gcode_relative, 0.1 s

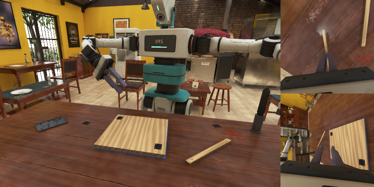R 478 -42 235, 2 79 -61, 0 -61 -79, 34. L 382 626 85, 0 0 -100, -40 -92 0, 9. Base. Camera 1046 389 440, -82 -47 -31, -50 87 1

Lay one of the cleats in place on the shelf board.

T1 G91 G1 X0.0 Y4.0 Z-1.3 A-1.7 B0.1 C0.2 S34.4
T2 G91 G1 X0.2 Y-4.6 Z10.1 A-0.2 B0.1 C-1.2 S0.3
